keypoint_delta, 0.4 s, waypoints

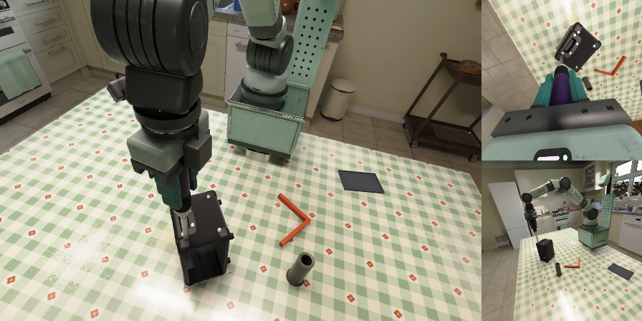R -65 290 224, 0 100 0, 42 0 91, 30. Camera 651, 6 70 71, 100 -9 0

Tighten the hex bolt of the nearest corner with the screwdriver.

R500505500512500529487500475
